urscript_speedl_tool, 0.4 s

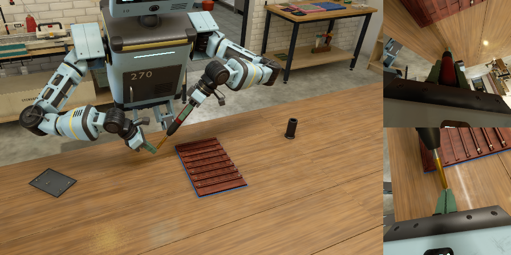R -146 780 969, 60 78 18, 29 0 -96, 2. L -27 640 1004, -60 78 -17, -14 -31 -94, 30. Base. Camera 1604, 1 57 82, 100 -1 0

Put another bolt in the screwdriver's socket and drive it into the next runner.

speedl(in_tool([0.000, 0.001, 0.008, 0.01, 0.22, 0.00]), a=5) # right
rq_move(254) # right
speedl(in_tool([0.000, 0.000, 0.000, 0.01, 0.00, 0.93]), a=5) # left
rq_move(254) # left
set_base([0.000, 0.000, 0.000])
